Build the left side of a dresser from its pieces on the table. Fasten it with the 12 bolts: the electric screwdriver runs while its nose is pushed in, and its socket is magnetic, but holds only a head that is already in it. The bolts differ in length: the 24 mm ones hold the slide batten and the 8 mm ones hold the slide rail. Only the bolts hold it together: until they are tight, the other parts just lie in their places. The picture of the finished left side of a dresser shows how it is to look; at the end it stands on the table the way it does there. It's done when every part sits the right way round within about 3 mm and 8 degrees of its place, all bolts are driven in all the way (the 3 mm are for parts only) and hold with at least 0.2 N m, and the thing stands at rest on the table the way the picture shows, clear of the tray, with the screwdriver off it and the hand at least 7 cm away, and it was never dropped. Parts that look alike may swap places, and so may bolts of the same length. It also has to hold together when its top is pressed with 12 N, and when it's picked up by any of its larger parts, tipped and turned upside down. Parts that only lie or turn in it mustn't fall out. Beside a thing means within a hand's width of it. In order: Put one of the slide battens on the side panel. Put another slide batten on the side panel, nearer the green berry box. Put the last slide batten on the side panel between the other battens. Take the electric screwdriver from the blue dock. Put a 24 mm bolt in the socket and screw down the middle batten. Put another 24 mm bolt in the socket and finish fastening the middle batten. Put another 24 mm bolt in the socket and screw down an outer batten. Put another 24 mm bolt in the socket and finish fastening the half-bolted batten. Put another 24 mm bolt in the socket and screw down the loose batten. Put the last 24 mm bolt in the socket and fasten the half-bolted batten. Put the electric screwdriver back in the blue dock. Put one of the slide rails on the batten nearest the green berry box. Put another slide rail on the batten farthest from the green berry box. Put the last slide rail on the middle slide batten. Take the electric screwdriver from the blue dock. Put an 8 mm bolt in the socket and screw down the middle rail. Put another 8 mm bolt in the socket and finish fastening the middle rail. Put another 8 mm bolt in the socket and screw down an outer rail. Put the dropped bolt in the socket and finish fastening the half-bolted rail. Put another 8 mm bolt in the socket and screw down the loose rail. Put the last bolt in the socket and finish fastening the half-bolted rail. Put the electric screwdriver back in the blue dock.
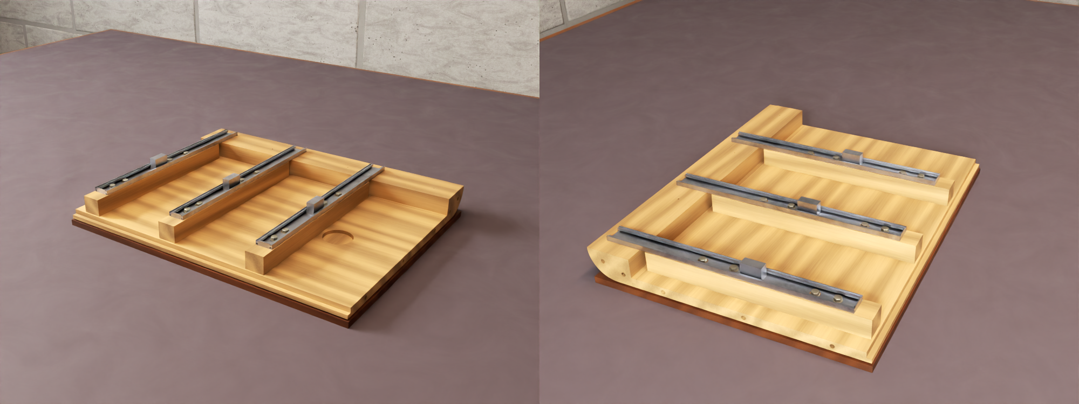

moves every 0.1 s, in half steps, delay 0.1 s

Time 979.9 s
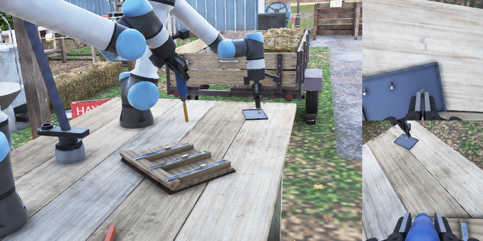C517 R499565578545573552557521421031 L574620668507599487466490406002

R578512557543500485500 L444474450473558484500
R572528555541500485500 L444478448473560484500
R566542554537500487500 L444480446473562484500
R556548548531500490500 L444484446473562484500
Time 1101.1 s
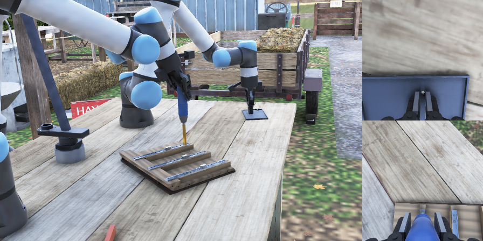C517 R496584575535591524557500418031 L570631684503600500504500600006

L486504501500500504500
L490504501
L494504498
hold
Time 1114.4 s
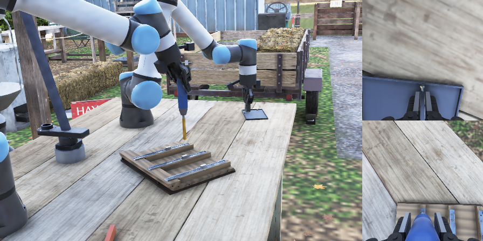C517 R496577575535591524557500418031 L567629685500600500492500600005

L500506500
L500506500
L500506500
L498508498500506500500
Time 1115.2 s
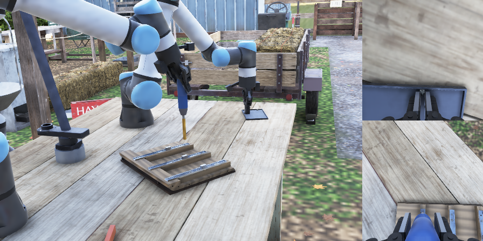C517 R496577575535591524557500418031 L567631684500600500500500600005

hold
L498502500
L498502500498500500495
hold
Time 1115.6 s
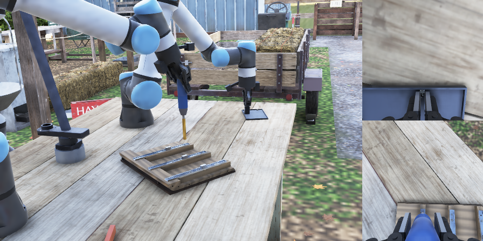C517 R496577575535591524557500418031 L567631684500600500503500600005

L498502500500500502500
hold
hold
hold
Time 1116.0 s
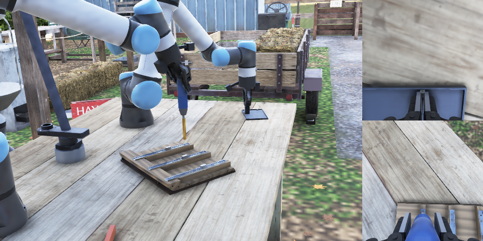C517 R496577575535591524557500418031 L567631684500600500503500600002

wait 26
R502496502502500500500
R509490507510500497500 L498498500
R521482515520500493500 L498490496
R536474528533500488500 L495474490498496502500
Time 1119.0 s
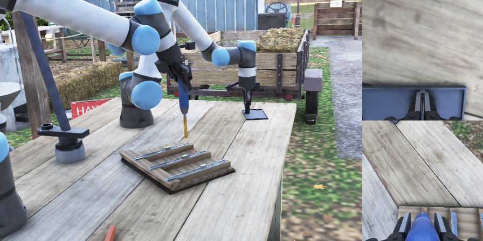C517 R497576576536589528556503418031 L567631684500600500503500600002

R551474541545500485500 L487460481495488508500
R564482550555500482500 L480452465491476515500
R568494553559500480500 L470454450485466521500
R568512551559500480500 L457458433480454527500
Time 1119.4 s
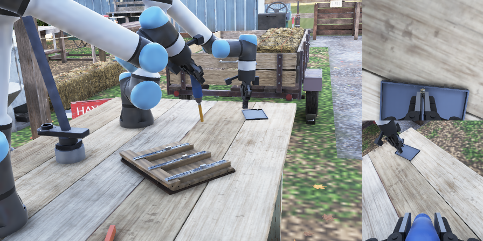C517 R509571586546569555557524422031 L563623679493600495490505599002

R557524548551500482500 L450464421478448532500
R541532541537498485500 L448470417476446534500
R526530534523498490500 L448474417474444534500
R514520523512500495500 L446478416474442534500
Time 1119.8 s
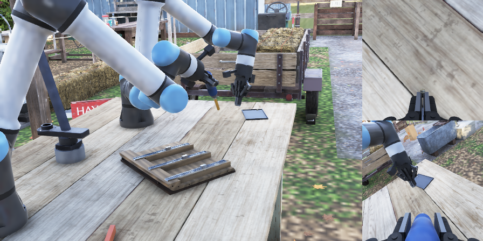C517 R520576595553543573561540432031 L552615662477594474452512587002

R505512516 L444482414474442534500
R503504508 L444490414474444532500
L448496419476446530500
L457502431480452527500
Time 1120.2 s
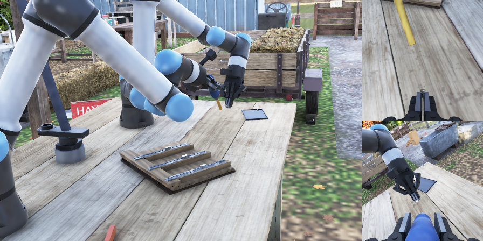C517 R522579598554540574562541433031 L539612644472581448418508557002

L468506446483464521500
L479508461487474515500
L488508479493486509500
L495506490496494502500
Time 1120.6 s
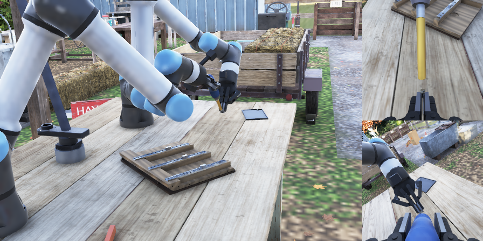C517 R522579598554540574562541433031 L533614633476571434406500535002

hold
hold
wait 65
R500500504
R502504506
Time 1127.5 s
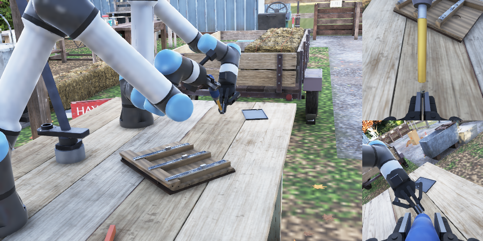C517 R522579598554540574562541433031 L533614633476570433406500534002

R502506506
R500504504502500500500
R498502504
hold
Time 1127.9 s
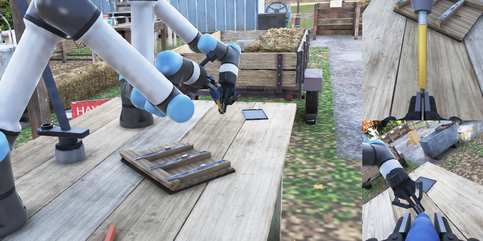C517 R522580599553540574562542433031 L533614633476570433406500534002

R500500502
R502500502
R500502502
R500502502
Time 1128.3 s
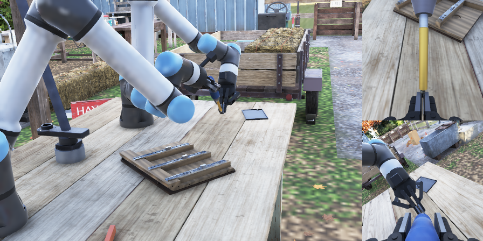C517 R522580600553540574562542433031 L533614633476570433406500534002

hold
R500500502
R500502504
R500504506
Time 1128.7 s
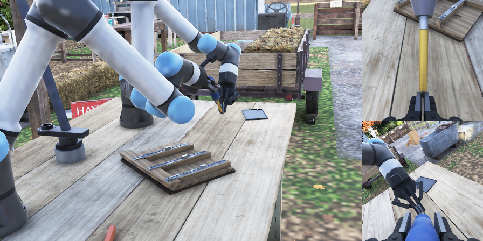C517 R522581600554540574562542433031 L533614633476571433406500534002

R502506506 L500498498
R502506506
R502506506
R502506506
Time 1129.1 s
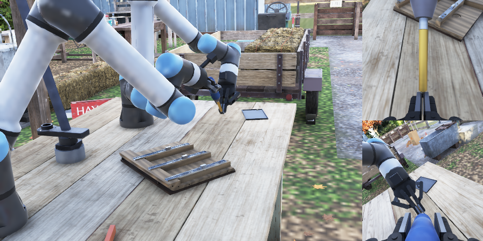C517 R523582601554540574562542433031 L533614633476571433406500534002

R500506506
R502506506
R503508508
hold
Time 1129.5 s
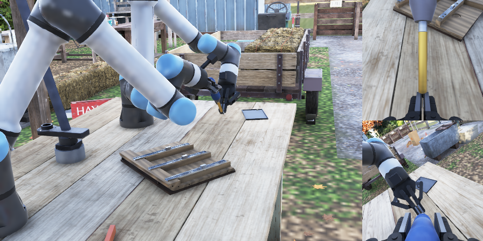C517 R523582601554539575562542434031 L533614633477571434406500534002

hold
hold
R498504504
R498502502
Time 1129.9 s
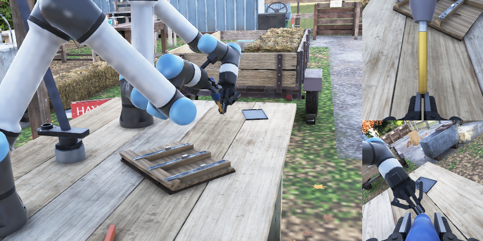C517 R523582601554539574562541433031 L533614633476571434406500534003

R498500500
R498498498
hold
R500500500
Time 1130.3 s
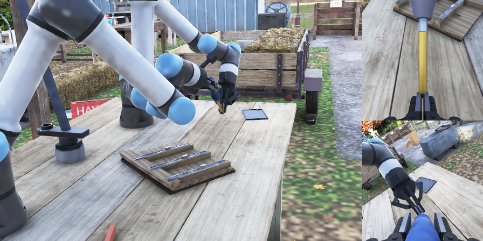C517 R523581600554539574562541433031 L533614633476571433406500534002

hold
hold
hold
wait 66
L500500498500500502514
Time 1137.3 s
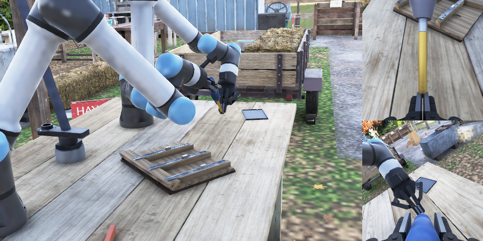C517 R523581600554539574562542433031 L533614633476571433406500534002

L500500498500500502508
hold
hold
L500500502
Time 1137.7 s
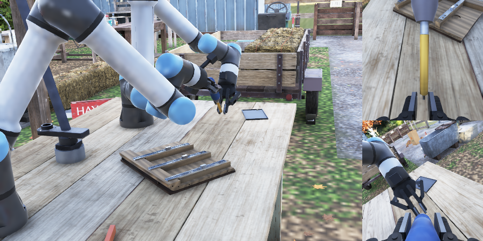C517 R523582601554540574562542433031 L533614632476571433406499534014

L502496506
L505490510500500498500
R498496496 L512482521502506496500
R497490492500500500500 L522478535506512494500
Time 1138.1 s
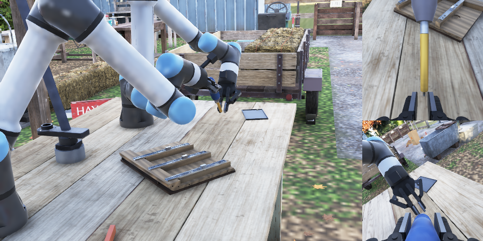C517 R523582601553540575562542433031 L534613634476571433406500534014

R495478480498500500500 L538480551509522487500
R492466465494500502500 L548484563513530483494
R486456447488500505500 L557490570515538479500
R483448433482500505500 L563496576518544477500
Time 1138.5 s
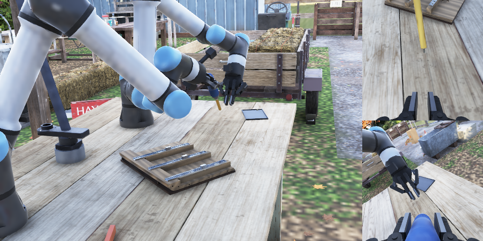C517 R521576595553543573561540432031 L543609646473578444414507551006

R482450419476500508500 L567502575520546475500
R482456411475500510500 L567504573520546475500
R481466405473500510500 L567508575518546473500
R481476403471500510500 L568514577518546473500
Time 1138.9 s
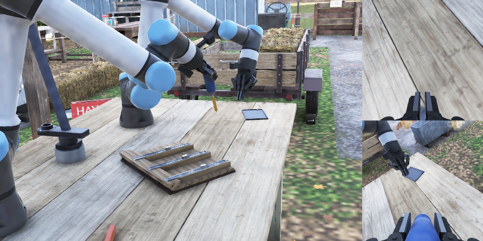C517 R517566577550557565560532426031 L557609662474589464438513578006

R481484401471502510500 L565522576520544475500
R479488401471502510500 L563526574520544475500
R479492399471500510500 L565530574520544473500
R479498401471500510500 L567530569520542473500
